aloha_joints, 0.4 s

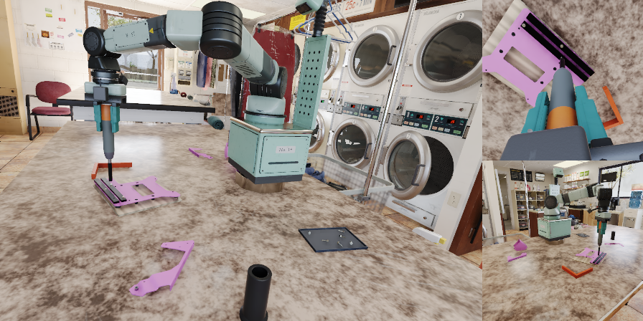R joints -45 74 -81 93 -106 -81 64, 525 -6 209, -1 1 -100, 94 -33 -1, 30. Camera 500 835 371, -42 -86 -28, -91 41 10
[-0.792, 1.283, -1.405, 1.628, -1.850, -1.407, 1.118, 0.32]

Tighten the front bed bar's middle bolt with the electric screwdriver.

[-0.793, 1.293, -1.393, 1.633, -1.839, -1.394, 1.116, 0.00]
